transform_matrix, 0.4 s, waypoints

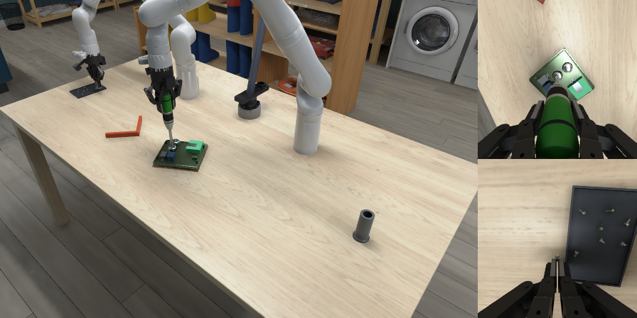R 316 -685 49, 7 7 -100, -1 -100 -7, 2. L 421 -27 212, 0 0 -100, -99 16 0, 40. Camera 1103 897 831, -60 -52 -61, -66 75 0
right matrix: 0.998 -0.010 0.067 0.316 -0.015 -0.997 0.071 -0.685 0.066 -0.072 -0.995 0.049; gripper: 0.002
left matrix: -0.160 -0.987 -0.001 0.421 -0.987 0.160 0.002 -0.027 -0.002 0.002 -1.000 0.212; gripper: 0.040

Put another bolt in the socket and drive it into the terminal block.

right matrix: 0.944 0.253 0.210 0.341 0.193 -0.943 0.270 -0.588 0.267 -0.214 -0.940 0.059; gripper: 0.000
left matrix: -0.168 -0.986 -0.001 0.421 -0.986 0.168 -0.009 -0.027 0.009 -0.001 -1.000 0.209; gripper: 0.030
